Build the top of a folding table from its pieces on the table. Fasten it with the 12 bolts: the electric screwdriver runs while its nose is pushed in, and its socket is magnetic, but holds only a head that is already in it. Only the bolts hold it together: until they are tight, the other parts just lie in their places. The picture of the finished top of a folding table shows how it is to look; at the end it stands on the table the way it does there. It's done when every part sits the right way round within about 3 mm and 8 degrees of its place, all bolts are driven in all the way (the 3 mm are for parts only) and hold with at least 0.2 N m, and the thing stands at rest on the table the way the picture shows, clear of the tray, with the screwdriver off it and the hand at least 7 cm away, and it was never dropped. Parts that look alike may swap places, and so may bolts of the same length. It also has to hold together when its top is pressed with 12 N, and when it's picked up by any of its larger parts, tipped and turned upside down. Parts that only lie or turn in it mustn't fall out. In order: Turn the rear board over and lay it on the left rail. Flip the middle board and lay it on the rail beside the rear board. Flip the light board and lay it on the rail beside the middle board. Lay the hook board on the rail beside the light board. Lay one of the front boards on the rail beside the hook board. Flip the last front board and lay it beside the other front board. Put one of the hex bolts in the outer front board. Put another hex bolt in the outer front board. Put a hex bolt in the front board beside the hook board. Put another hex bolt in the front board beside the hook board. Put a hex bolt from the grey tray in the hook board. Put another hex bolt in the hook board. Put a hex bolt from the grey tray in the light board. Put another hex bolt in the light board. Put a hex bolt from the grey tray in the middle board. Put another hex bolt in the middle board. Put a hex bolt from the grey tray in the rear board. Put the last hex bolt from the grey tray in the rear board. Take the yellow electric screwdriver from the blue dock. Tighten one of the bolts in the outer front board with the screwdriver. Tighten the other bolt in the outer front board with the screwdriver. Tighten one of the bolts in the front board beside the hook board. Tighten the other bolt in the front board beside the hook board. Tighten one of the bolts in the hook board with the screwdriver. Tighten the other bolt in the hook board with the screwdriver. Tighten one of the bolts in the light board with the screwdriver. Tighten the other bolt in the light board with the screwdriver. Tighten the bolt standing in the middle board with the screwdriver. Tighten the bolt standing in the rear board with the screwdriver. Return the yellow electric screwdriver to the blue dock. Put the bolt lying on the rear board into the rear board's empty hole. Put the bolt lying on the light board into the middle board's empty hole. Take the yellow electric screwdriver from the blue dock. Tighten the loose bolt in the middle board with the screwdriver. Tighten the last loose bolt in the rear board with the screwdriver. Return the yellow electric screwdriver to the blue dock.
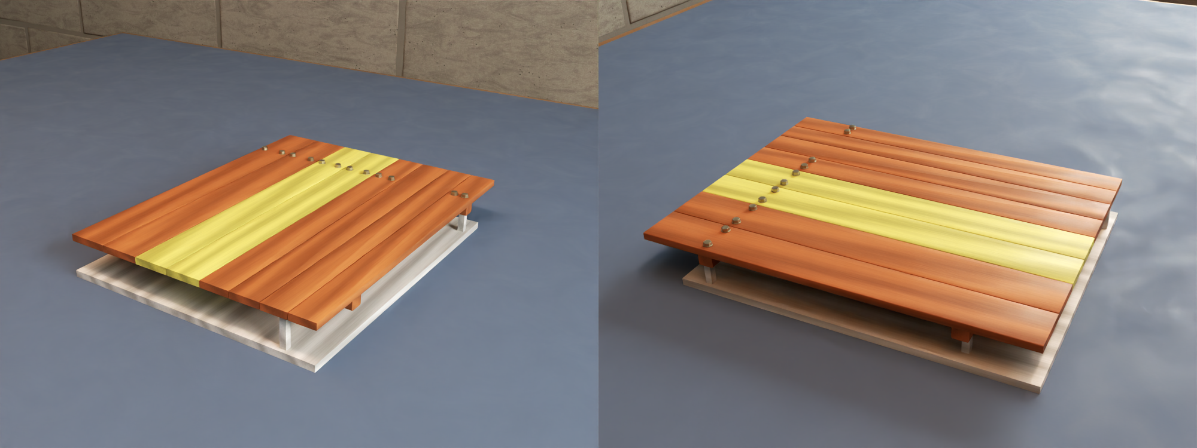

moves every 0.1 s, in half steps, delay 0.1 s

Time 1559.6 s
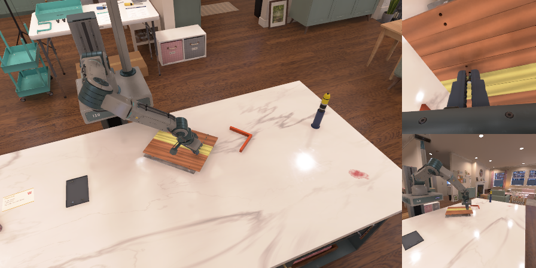C545 R489750469528593523421508561006e403643445

R500508500
hold
hold
hold
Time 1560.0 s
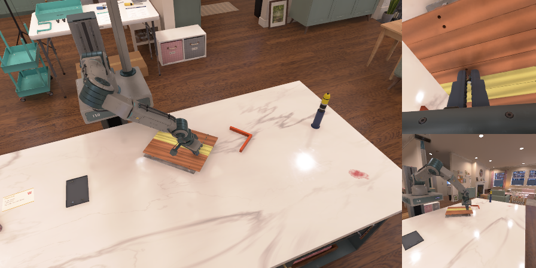C545 R489751469528593523421508561006e404643445

hold
hold
hold
hold
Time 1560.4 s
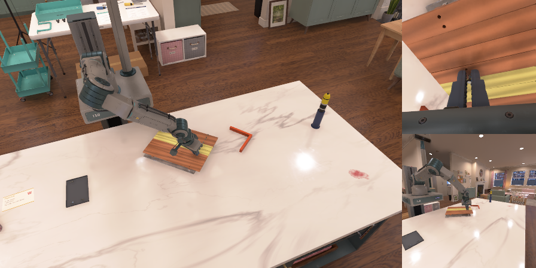C545 R489751469528593523421508561006e404643445

hold
hold
hold
hold
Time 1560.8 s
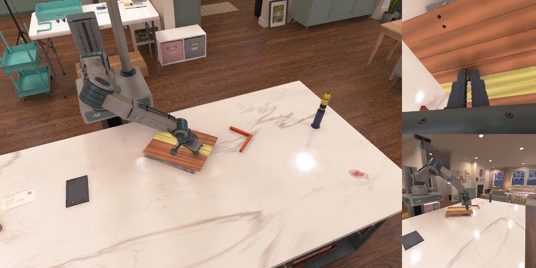C545 R489751469528593523421508561006e404643445

hold
hold
hold
hold
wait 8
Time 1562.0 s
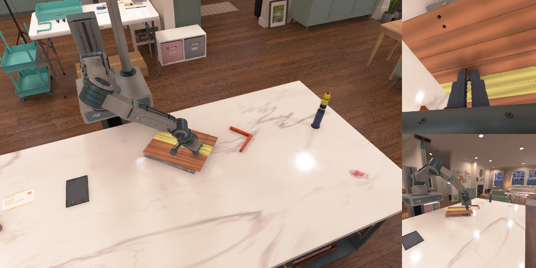C545 R489751469528593523421508561006e404643445

hold
hold
hold
hold
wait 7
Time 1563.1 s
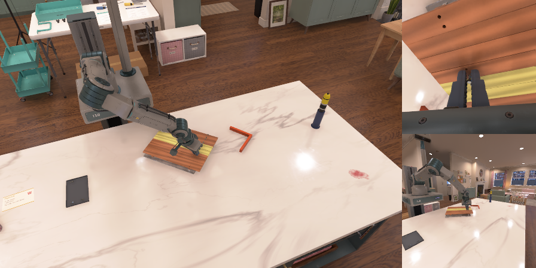C545 R489751469528593523421508561006e404643445

hold
hold
hold
hold
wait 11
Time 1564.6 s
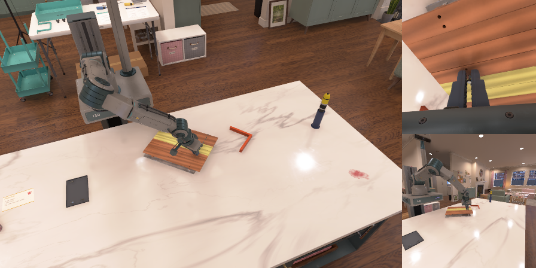C545 R489751469528593523421508561006e404643445

hold
hold
hold
hold
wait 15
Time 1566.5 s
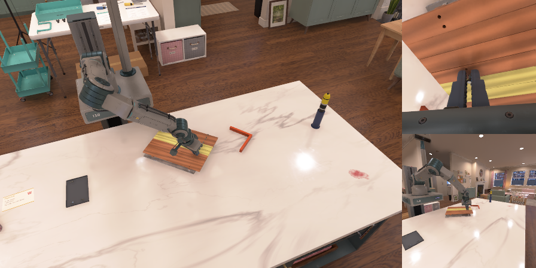C545 R489751469528593523421508561006e404643445

hold
R500500500500500500514
R500500500500500500506
hold
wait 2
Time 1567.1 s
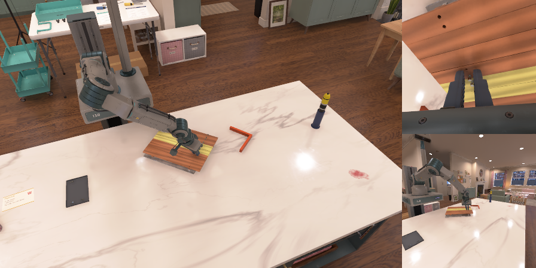C545 R489751469528593523421508561012e404643445

R496488499
R490472498498502502500
R461470491490504508500
R426482480485508515500
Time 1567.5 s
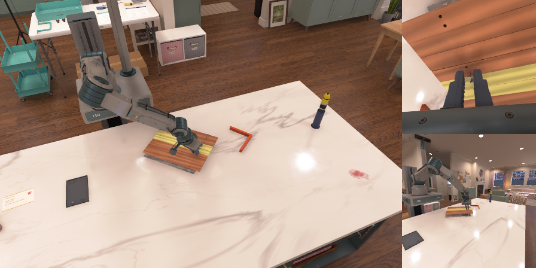C545 R489748469527594522422508561012e403640446

R402494471480512519500
R392502467478514520500
R390504469477512522500
R387506471479512525500
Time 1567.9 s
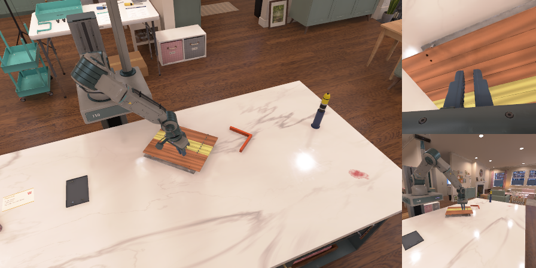C545 R470746463517598508426508566012e402624452

R386504470479514525500e507450536
R385504472479514525500
R385504474479514527500
R385502472481514527500
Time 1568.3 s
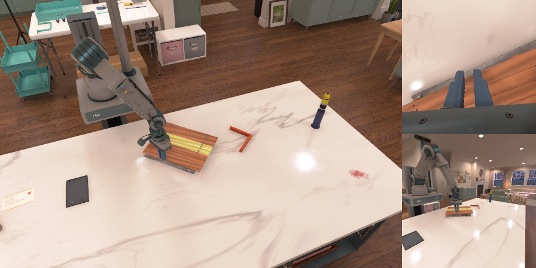C545 R447747457500600492431506572012e404613459

R385500472481514527500e502488511
R383500472483514527500
R383500474483514527500
R383500474482514529500
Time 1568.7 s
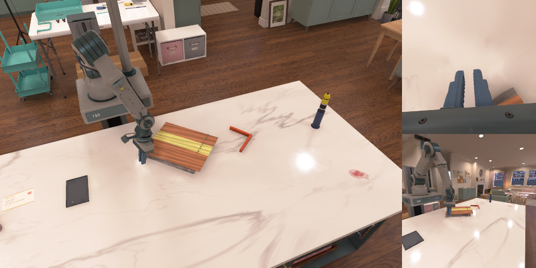C545 R423748452481596479438504578012e404609462

R385502472482514529500
R386504470485514528500
R385502472485514528500
R384496476484514530500e492526478
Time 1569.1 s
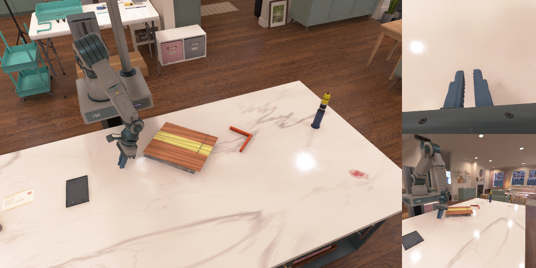C545 R399748446460587471445502584012e404611461

R386494479486516530500
R386496479486516530500
R386496477488516530500
R388496477488514530500
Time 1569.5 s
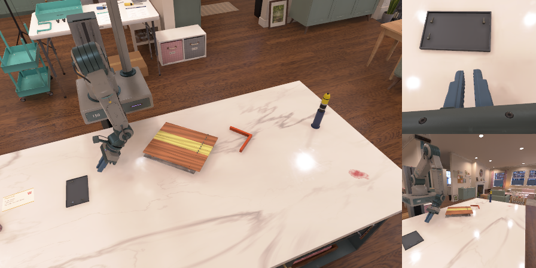C545 R375747441440574469455501589012e403617456

R390498479488514530500
R393500482489514528500
R417514486492510521500
R447528492495506513500
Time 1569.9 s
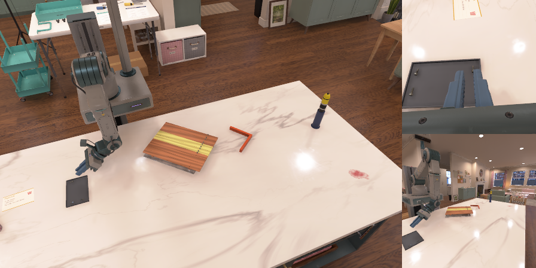C545 R352747437423557471464500593012e401626450

R474538495499504508500
R491538496499502504500
R498526498
R500512500
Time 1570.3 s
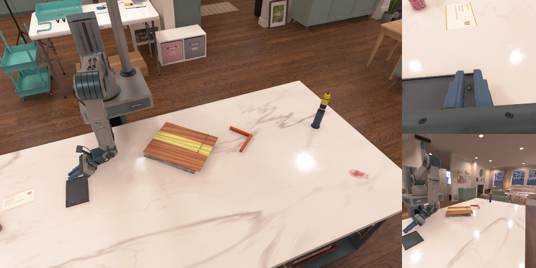C545 R344754435418551472468499595012e400637446

hold
R500500500
hold
hold
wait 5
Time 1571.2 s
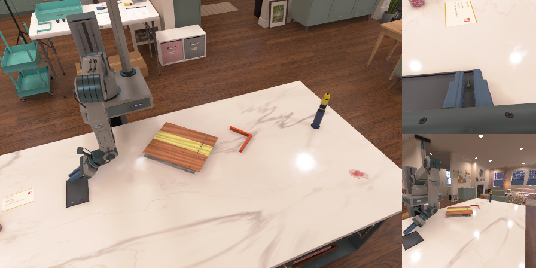C545 R344755435418551472467499595012e400638445

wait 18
R500502500
R500510498
R501516496500502500500
R501514496498502498500
R501510496
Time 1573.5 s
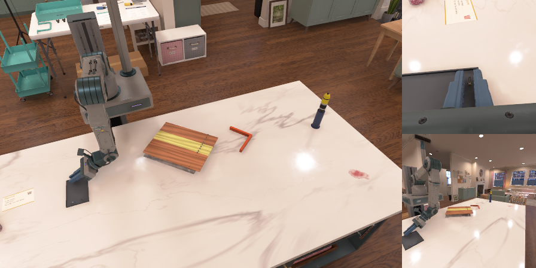C545 R344757434418551473468499595012e401640445

R501504496
R501502494
R501500492
hold
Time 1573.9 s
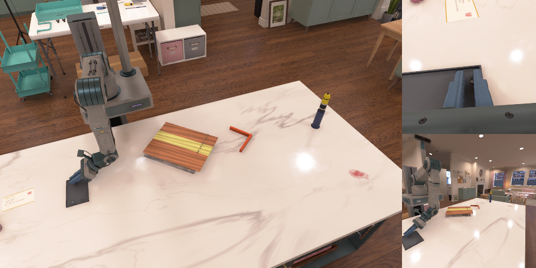C545 R345758433419551472468500595012e400641445

hold
R500498500
R500494502
R500490502
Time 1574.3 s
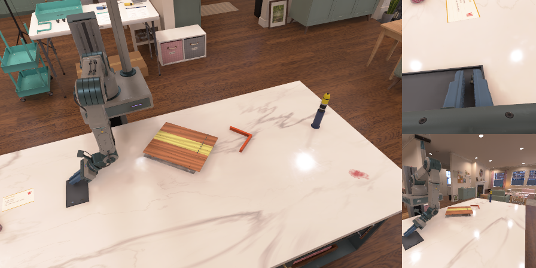C545 R345758433419551473468500595012e400641445

R500490502
R500492502
hold
hold
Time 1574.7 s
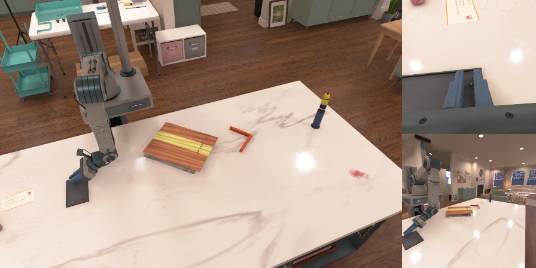C545 R345756433419551473468500595012e400639445

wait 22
R500504500502506502500e491504496
R500508500502512502500
R498510500502514502500
R500510500502510502500
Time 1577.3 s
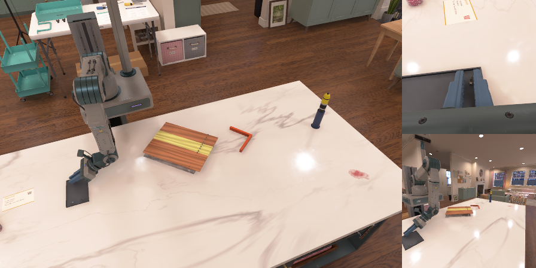C545 R345757433417551476472499596012e399640445

R500510502
R500510500
R498508500
hold
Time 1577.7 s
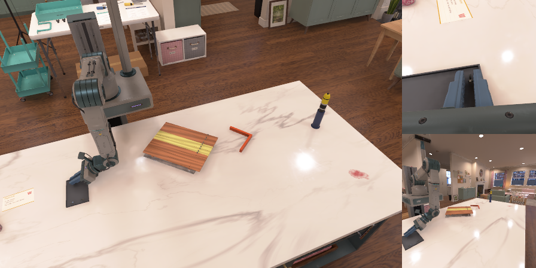C545 R345759433416550480477498597012e398642444

hold
R500502502500500500500
hold
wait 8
R500502500500500500488
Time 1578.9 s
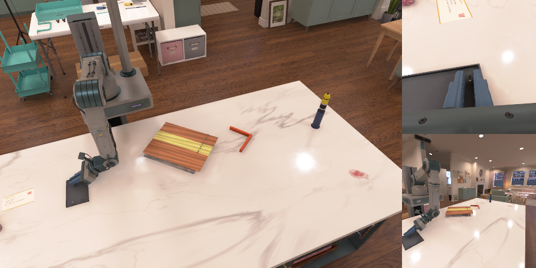C545 R344759433415549480477499597012e399643444

hold
hold
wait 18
R500496500
R500480500
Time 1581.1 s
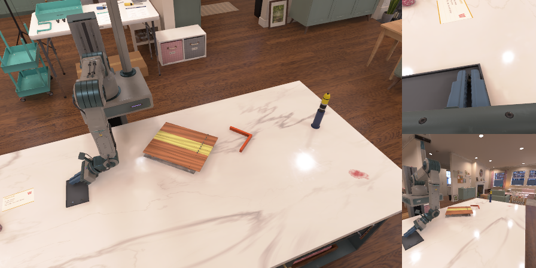C545 R344759433415549480477499597006e399643444

R504462501500500498500
R516446503501498496500
R538444505502494490500
R568458509505490483500
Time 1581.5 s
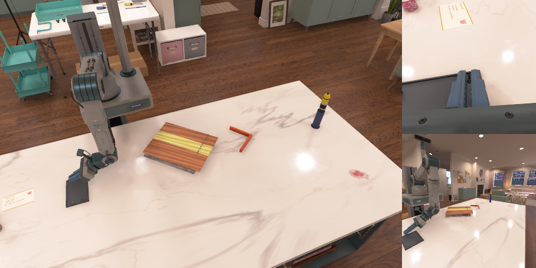C545 R346753434416551480476499597006e398635446

R591478515507488475500
R604492520509486473500
R608498522509486471500e507454526
R609498525509486471500
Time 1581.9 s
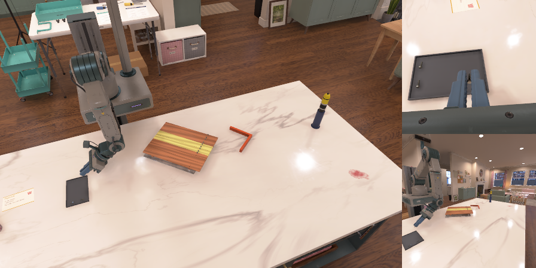C545 R363747436427564476468499595006e401621453

R608498522511484472500
R610498523511484472500
R610498521512484470500
R610500521514486470500e495476515
